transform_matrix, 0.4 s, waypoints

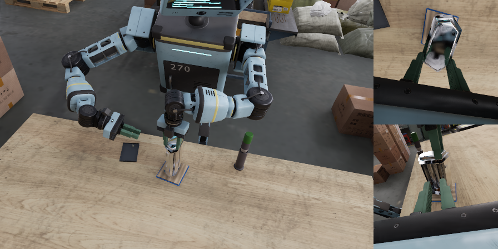R 468 -153 195, 0 97 -24, 100 0 0, 16. L 487 -1 197, 0 0 -100, 20 98 0, 43. Base. Camera 1244 134 1007, -73 -8 -67, -18 98 8
right matrix: 0.002 1.000 -0.003 0.468 0.241 0.003 0.970 -0.153 0.970 -0.003 -0.241 0.195; gripper: 0.016
left matrix: -0.979 0.202 0.000 0.487 0.202 0.979 -0.002 -0.001 -0.001 -0.002 -1.000 0.197; gripper: 0.043
base: 0.000 0.000 0.000

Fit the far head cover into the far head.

left matrix: -0.979 0.202 0.001 0.487 0.202 0.979 -0.002 -0.001 -0.001 -0.002 -1.000 0.192; gripper: 0.034
